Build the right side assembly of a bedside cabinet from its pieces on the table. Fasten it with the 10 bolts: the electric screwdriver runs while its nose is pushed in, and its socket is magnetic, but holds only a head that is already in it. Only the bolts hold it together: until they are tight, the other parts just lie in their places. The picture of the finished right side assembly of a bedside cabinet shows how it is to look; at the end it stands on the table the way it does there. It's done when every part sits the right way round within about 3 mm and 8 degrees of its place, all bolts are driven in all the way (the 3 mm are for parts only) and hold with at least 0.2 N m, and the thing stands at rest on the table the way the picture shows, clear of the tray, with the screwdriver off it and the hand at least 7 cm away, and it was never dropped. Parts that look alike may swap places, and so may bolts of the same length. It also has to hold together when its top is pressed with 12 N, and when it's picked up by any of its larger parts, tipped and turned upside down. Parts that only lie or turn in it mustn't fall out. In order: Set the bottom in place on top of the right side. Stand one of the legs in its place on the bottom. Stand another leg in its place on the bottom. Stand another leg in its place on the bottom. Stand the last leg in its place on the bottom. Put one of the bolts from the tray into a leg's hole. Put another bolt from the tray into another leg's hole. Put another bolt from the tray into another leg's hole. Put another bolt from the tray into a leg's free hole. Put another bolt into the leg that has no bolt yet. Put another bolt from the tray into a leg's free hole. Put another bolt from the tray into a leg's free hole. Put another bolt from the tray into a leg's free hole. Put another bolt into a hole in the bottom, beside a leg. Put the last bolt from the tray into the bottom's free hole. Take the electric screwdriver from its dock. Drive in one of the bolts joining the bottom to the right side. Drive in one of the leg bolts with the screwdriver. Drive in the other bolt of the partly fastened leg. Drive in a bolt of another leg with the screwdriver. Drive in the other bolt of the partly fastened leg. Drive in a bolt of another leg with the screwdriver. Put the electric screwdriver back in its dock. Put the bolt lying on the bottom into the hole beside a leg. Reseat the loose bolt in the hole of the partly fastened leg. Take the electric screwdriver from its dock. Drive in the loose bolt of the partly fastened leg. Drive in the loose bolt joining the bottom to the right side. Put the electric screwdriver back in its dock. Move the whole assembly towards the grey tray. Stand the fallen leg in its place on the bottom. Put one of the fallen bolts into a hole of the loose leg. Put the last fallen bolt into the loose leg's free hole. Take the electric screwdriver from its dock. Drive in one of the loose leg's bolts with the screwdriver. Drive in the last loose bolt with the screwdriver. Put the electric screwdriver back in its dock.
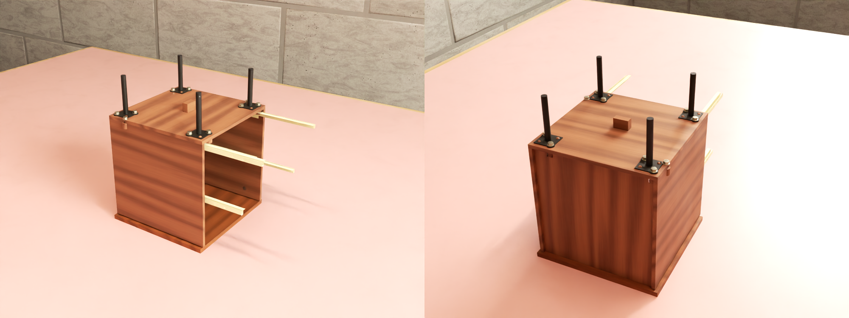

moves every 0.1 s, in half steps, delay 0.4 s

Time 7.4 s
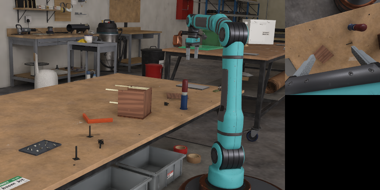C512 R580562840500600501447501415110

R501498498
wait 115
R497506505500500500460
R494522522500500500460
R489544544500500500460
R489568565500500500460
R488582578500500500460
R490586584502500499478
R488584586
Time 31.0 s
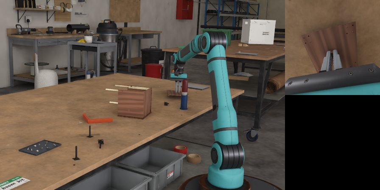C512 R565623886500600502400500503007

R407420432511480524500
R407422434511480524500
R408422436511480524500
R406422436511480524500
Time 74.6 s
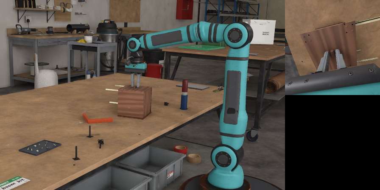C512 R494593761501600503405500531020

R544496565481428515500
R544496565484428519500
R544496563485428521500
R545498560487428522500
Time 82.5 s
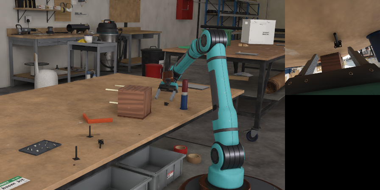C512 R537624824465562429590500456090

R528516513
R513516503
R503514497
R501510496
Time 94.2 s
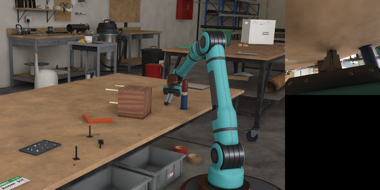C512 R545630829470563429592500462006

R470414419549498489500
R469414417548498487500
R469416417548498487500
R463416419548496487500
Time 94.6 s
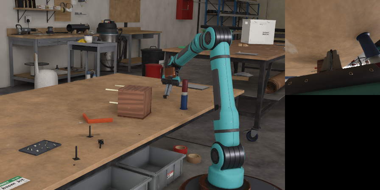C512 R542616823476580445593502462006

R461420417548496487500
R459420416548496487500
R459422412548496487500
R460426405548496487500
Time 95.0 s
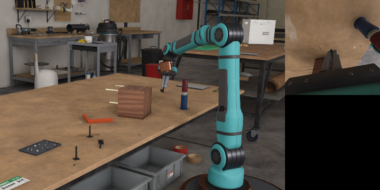C512 R536602809484594471593504464006

R459436403548496487500
R457446402546496485500
R457456404544496486500
R459468401542496487500
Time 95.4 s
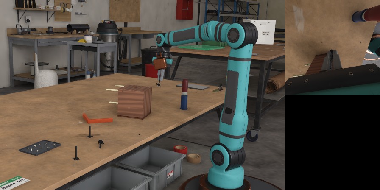C512 R529588795493600499595506468006

R461476401542498487500
R459482403540498487500
R455484404540498487500
R453490405539496485500
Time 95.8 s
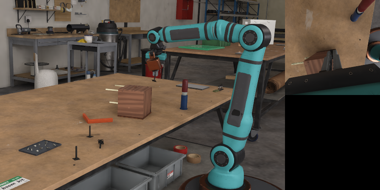C512 R521579778502596527596505472006

R452496401541496485500
R453508405541498485500
R457520410538498486500
R468536434528500488500
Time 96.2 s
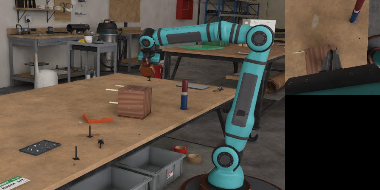C512 R513576762509586550597504474006

R481546462515500494500
R494540487
R502524499500500500500
hold
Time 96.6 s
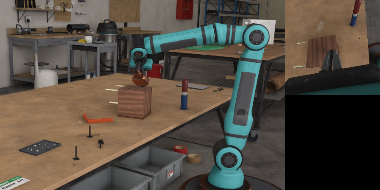C512 R505578746516571569597501477006

hold
R502498499
hold
hold
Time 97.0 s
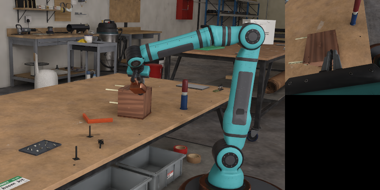C512 R503584742517567572597500477006

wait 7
R502500499
R504502501
R504504501
R504504501
R502504499
R501506498
R503506497
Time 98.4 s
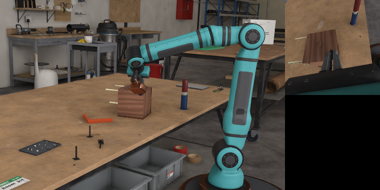C512 R503585742517567572597500477006

R503506497
R504506499
R504508499
R502498499
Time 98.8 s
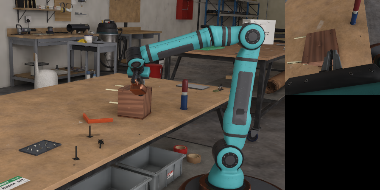C512 R503586743517567572597500477006

hold
hold
hold
hold
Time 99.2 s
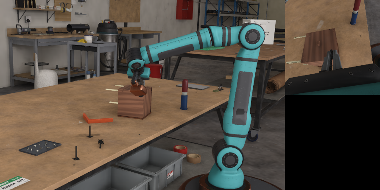C512 R503586742517567573597501477006

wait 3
R501500502
hold
R500500500
R502500499
R504500499
R506500500
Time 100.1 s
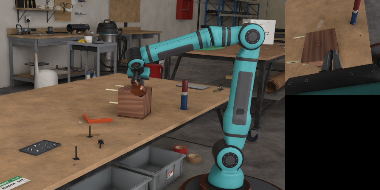C512 R503586742517567572597500477006

hold
R507500502
R503500503
R501500504
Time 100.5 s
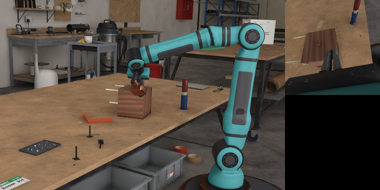C512 R503586742517567572597500477006

hold
hold
R501498498
hold
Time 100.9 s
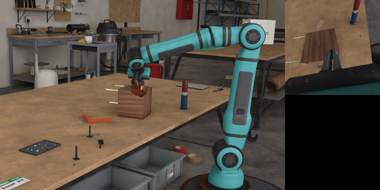C512 R504586742517567572597500477006

R503498495
hold
R503500497
R502500499
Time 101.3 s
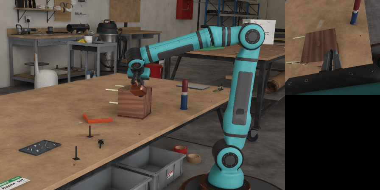C512 R503587743517567572597500477006

hold
hold
hold
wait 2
R502500499500500500514
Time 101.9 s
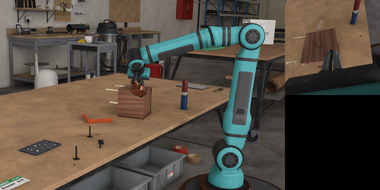C512 R503587742517567572597500477006

R502500499500500500512
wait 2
R500496492
R495490474
R493486460
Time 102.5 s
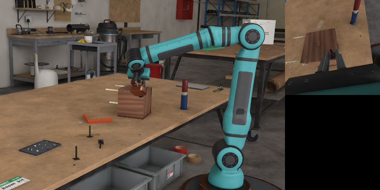C512 R503587742517567573597500477018

R492484455
R496488464
R498492478
hold
hold
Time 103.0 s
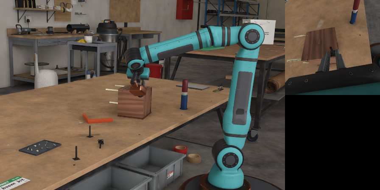C512 R502586739517567572597500477018

hold
hold
hold
hold
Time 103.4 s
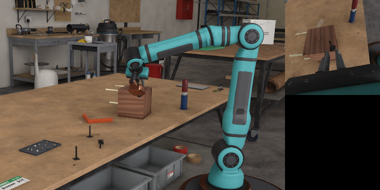C512 R502584734517567572597500477018

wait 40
R499498498498500501540
R488506480494500502540
R474514457488500503540
R456526431481500505540
R443532412475500507527
R432538402471500506500
R424540396469500506500
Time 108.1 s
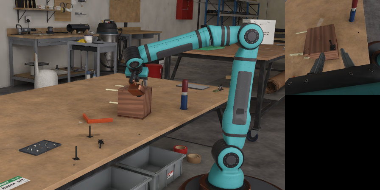C512 R500585733517568571597500477057

R422542395469500506500
R424540394469500508500
R426538396469500508500
R427538398467500509500
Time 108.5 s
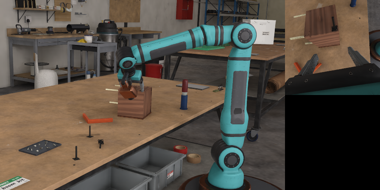C512 R490591718514578561597500477091

R427538398467500509500
R428540395467500509500
R427538393467500509500
R427536391467500509500
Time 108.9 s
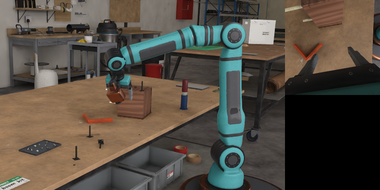C512 R476598700511588546597500477091

R427538391467500509500
R426540389467498509500
R430540395469498508500
R434538402469500508500
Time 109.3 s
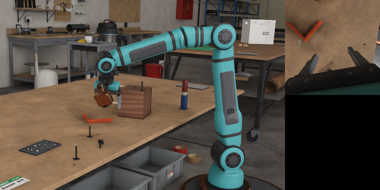C512 R463605682507596529597501476091

R445530420475500507500
R458520439479500506500
R475508463
hold
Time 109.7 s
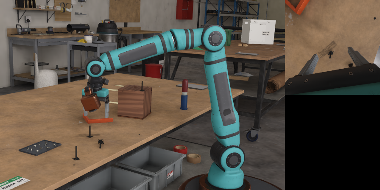C512 R450612663502599511597501477091

hold
hold
hold
hold
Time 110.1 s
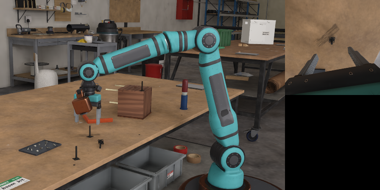C512 R443616653499600500597501476091

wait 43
R502498501500500500460
R505504511500500500460
R510510522500500500460
R515520531498500501464
R515530533
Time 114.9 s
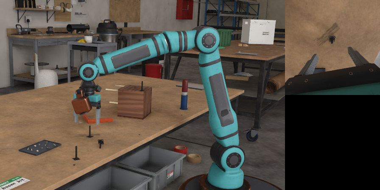C512 R443616653499600500597501476091

R513534524
R508534512
R505522503
hold
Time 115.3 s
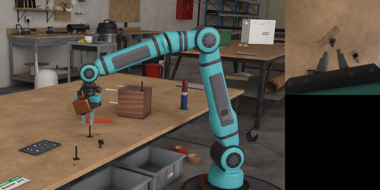C512 R444618656499600500597501476019

hold
R502496501500500500481
hold
hold
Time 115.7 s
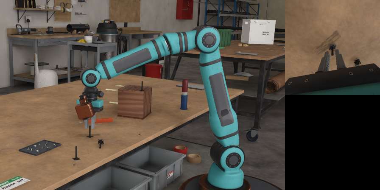C512 R445624659499600499597501476019

hold
hold
hold
hold
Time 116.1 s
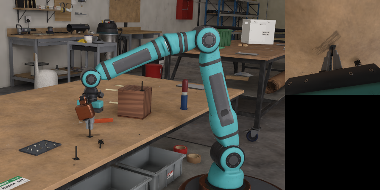C512 R445624659499600499597501476006

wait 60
R502478499501502502500
R502452501502504501500
R507428517502518501500
R515418541502538499500
R524428564500556500500
R527444578500568500500
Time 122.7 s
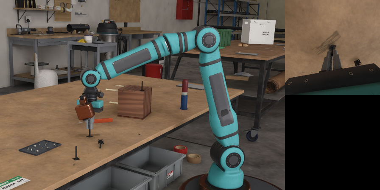C512 R445623659499600499597501476006

R530458581500572500500
R531462585502574499500
R529462585502574499500
R529462585502574501500
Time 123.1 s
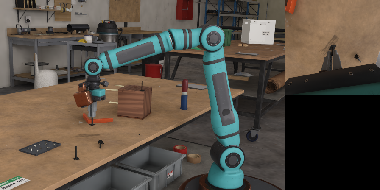C512 R448610666499600500589501454006

R527464586502574499500
R527464586502574499500
R526464586500574500500
R526462588501574502500
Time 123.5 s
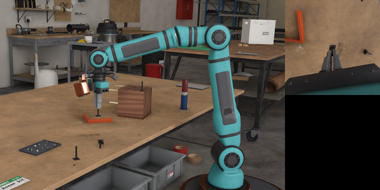C512 R453604680499600501560501420006

R529462590502572501500
R529462590502572499500
R530466587502572499500
R532466587502574499500
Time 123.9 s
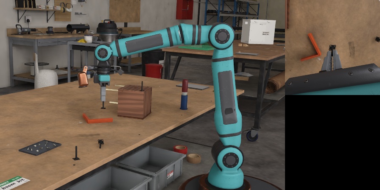C512 R457598695500600501519501402006

R534466586502574499500
R532464587502574499500
R529464585500574500500
R527460586502574501500
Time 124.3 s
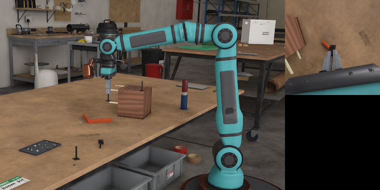C512 R462592711500600501476501403006

R527460586502574501500
R527460586502572499500
R527462586500572500500
R525462584500574500500
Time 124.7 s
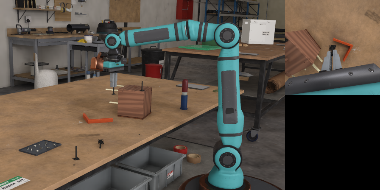C512 R467587725500600500436501424006

R526474580502572499500
R524488574502568499500
R521514554502550499500
R515534531502530499500
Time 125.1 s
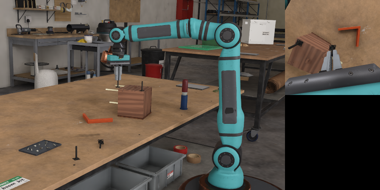C512 R472580740500600500409500459006

R509536510
R504522501
hold
hold
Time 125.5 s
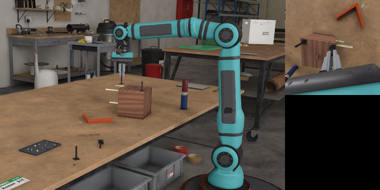C512 R476579752500600500400500495006

hold
hold
hold
hold
hold
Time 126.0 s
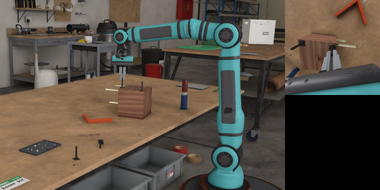C512 R476583753501600501400501498006

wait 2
R502498499
hold
R502500499
R499504498
R498508499
R499508498
R502506499
R504504499
R502506499
R502506499
R499506498
